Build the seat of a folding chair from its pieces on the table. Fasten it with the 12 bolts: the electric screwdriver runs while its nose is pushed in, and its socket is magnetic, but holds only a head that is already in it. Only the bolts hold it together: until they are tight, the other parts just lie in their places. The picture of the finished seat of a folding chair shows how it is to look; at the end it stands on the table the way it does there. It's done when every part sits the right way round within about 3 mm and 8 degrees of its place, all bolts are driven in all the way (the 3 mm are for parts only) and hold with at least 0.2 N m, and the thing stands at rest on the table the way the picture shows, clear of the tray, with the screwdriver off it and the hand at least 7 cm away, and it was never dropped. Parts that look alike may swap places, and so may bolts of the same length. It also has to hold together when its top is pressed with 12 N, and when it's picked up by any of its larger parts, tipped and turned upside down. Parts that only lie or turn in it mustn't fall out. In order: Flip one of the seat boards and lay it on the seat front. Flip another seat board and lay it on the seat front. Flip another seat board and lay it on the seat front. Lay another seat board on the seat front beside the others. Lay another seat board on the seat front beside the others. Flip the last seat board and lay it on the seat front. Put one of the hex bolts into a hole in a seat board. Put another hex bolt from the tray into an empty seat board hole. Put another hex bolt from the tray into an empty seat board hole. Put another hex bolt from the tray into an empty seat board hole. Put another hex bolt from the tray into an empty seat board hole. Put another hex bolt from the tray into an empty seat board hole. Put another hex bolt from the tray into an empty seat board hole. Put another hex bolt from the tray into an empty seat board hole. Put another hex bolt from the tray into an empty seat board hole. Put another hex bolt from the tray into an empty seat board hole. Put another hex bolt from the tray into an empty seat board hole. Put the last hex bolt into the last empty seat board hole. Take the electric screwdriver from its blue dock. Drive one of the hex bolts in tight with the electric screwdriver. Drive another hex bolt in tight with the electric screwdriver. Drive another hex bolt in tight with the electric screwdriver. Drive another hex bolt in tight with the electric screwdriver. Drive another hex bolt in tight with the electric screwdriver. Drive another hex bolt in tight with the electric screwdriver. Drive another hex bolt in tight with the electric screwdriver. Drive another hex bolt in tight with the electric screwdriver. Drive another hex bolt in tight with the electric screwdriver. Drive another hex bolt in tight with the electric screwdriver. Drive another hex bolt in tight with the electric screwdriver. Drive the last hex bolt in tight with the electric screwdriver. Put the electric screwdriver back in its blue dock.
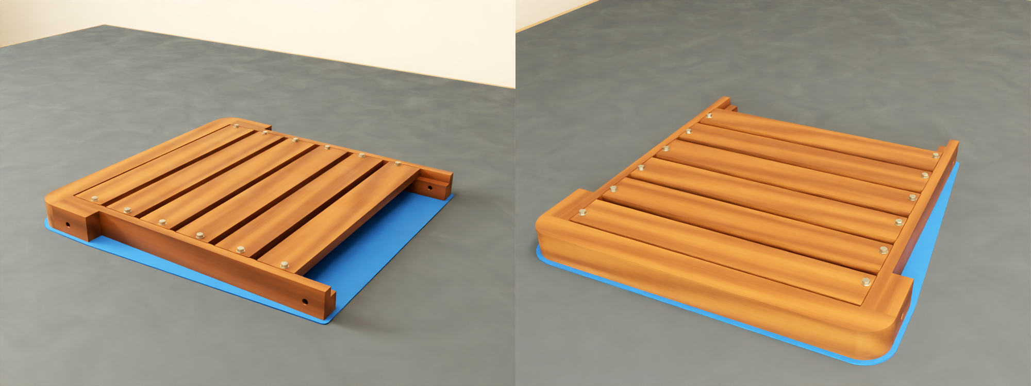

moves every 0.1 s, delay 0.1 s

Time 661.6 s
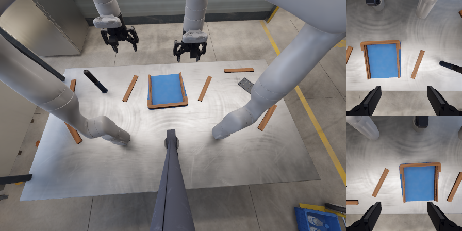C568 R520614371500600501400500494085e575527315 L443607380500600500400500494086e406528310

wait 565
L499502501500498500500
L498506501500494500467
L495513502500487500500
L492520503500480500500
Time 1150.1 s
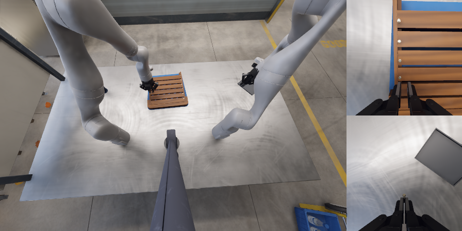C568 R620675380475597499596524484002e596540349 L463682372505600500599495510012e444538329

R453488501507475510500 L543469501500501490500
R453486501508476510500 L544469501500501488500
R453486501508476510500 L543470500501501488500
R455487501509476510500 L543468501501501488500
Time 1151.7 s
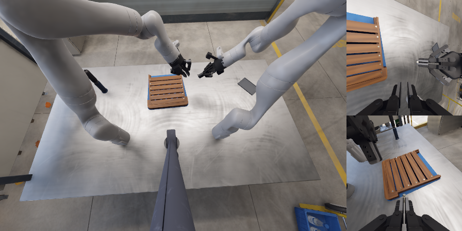C568 R543654381431572497515519597002e593534336 L520641372553585502584447505012e436532318

R464491500514486508500
R476493501509491506500
R487496502505495504500
hold
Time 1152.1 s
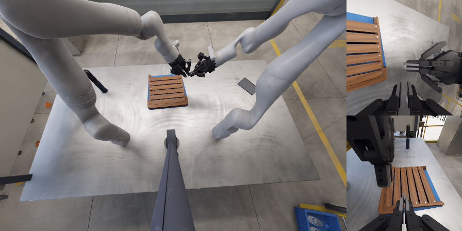C568 R529650381424565495495501600002e593535339 L520641372554584502584446505012e436532318

hold
R500500500
hold
R500500500
hold
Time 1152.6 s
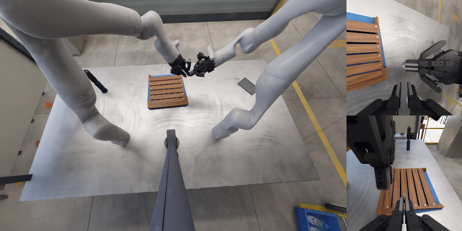C568 R529650381424564495495501600002e593535339 L520641372554584502584446505012e436532318

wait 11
L501502503
L503505509
L504508515
L505510517
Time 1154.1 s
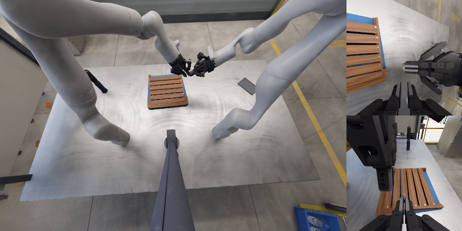C568 R529650381424565496495501600002e593535339 L521642374554584502584446505012e438533321

L505510515
L504508508
L503504503
hold
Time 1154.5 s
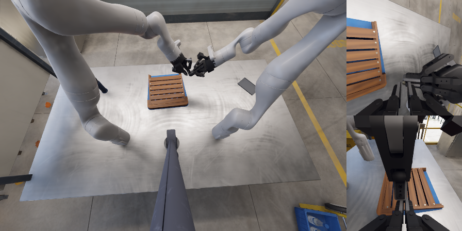C568 R529650381424565496495500600002e593535339 L523646379554584502584446505012e440536326

hold
L500500499500500500497
hold
hold
hold
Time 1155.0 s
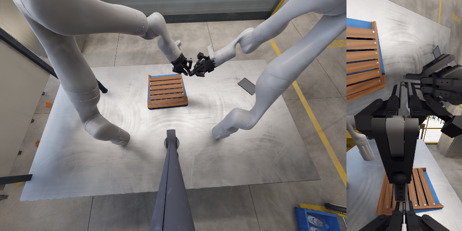C568 R529650381424564496495501600002e593535339 L523646379553584502584446505008e440536326

L501500500500500500492
hold
L501500500
hold
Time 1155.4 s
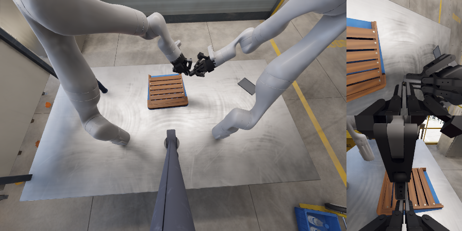C568 R529650381424565496495501600002e593535339 L523646379553585502584447505006e440536325

hold
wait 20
R499500500500500500514
R499500500500500500504
hold
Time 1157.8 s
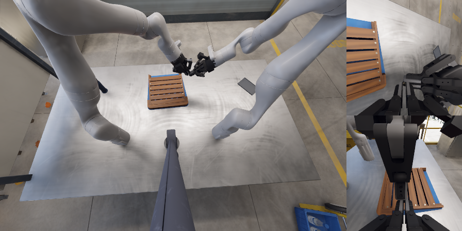C568 R529650381424565496495501600003e593535339 L523646379553585502584447505006e440536326

hold
R500500500
hold
R500500500500500500500
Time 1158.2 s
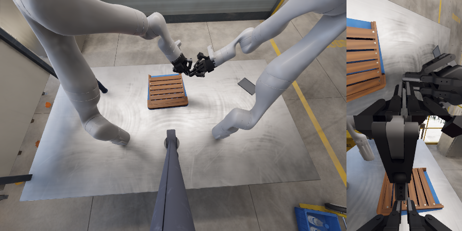C568 R529650381424565495494501600010e593535339 L523646379554584502584446505006e440536325

R504498500
R511495501
R522495502497503498500 L496503499500500501500
R532499502493507496500 L489505497500500502500
R540504502489512494500 L479510494500500505500
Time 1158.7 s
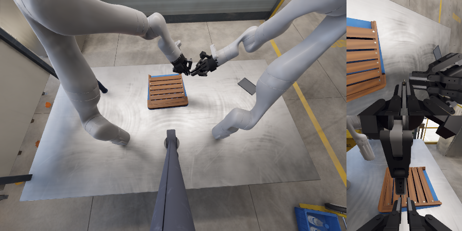C568 R534648382424565496496502600010e594534337 L523647379553585502585447505006e440536326

R544509502485516492500 L468517493500499508500
R545512502483518491500 L460524490499499510500
R544514502482518491500 L456525489499499511500
R544516501482519490500 L454525488499499512500
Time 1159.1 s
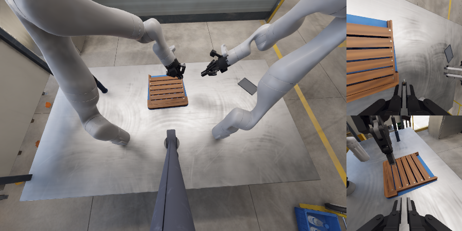C568 R552651382431572498519521596010e595533335 L510654376544590502589456506006e439534323

R545517500483519490500 L454525488499499512500
R546516500484520490500 L455525488499499512500
R546516501485521490500e499503508 L456525487499499513500
R545515501486522490500 L455526486499499513500
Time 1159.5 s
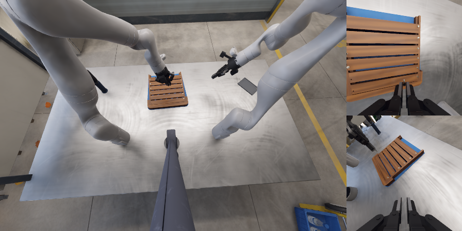C568 R573658383442581498552540575010e596535339 L488665370527596501596473509006e439534321

R544516501487522490500 L454526486499499512500
R545515501487522490500 L454526486499499512500
R545515501487522490500 L455526486499499512500
R545514501488523490500 L462525488499500510500
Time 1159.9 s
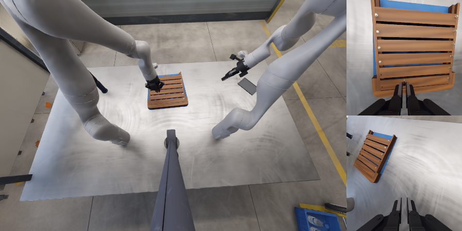C568 R592665383452588498578543545010e597537343 L469676364510599500599490510006e441535322

R545515501489524490500 L472524492500500508500
R545514502491524490500 L484519496
R545514501492524491500 L493513498500500503500
R545513502492524491500e501509516 L499507500
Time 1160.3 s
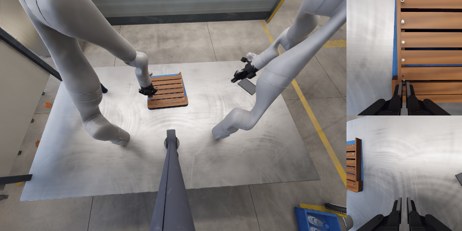C568 R611671384464593499593536508010e599540348 L458685361501600499599499511006e445537326

R546513502492525490500
R544514502493524490500
R546515501494525491500
R546516501495525491500
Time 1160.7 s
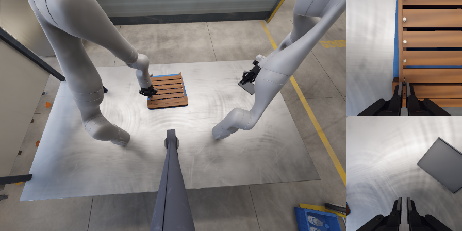C568 R631677385477597500593522470010e601546357 L458687361500600499599500510006e446538327

R546515500497525491500
R545515501498526491500e505516519
R547515500498526490500
R542516502498523491500
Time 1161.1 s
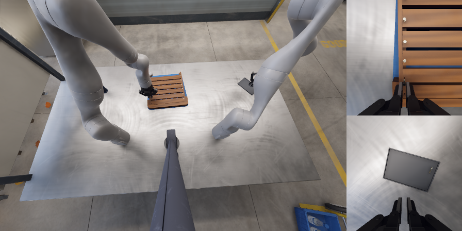C568 R651683385489599501576509436010e604553365 L458687361500600499599500510006e446538327

R537516502498521492500
R525515501499515495500
R513511501500508497500
R505507500500503498500
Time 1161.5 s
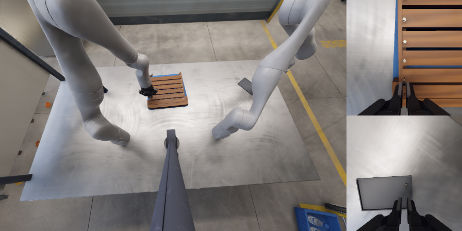C568 R665690385498600500557501418010e607559371 L458687361500600499599500510006e446538327

hold
R500500500
hold
hold
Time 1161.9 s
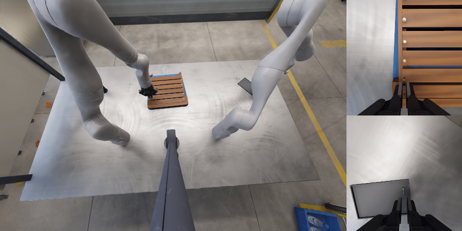C568 R665691385500600500556501417010e607560371 L458687361500600499599500510006e446538327

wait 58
R500501501499500499503
R500508502495499497500 L500502500
R499514503492498495496 L500504500
R499516502493498496500 L500506499
